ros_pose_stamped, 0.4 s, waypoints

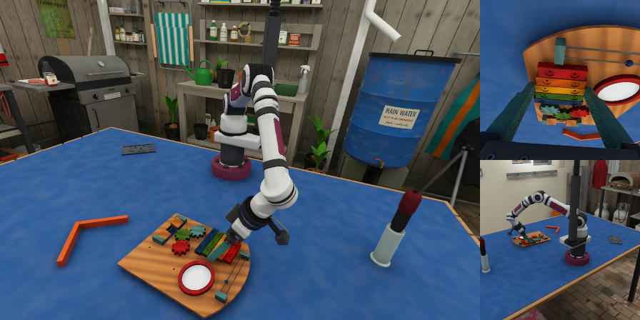R 414 139 34, -5 -49 -87, 99 -11 0, 76. Camera 786 292 485, -85 -28 -46, -34 94 7
pose: {position: {x: 0.4135, y: 0.1393, z: 0.0343}, orientation: {x: 0.720, y: 0.646, z: -0.189, w: 0.170}}
gripper: {position: 0.0759}

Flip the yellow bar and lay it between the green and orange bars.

pose: {position: {x: 0.4135, y: 0.1393, z: 0.0363}, orientation: {x: 0.720, y: 0.646, z: -0.189, w: 0.170}}
gripper: {position: 0.0800}
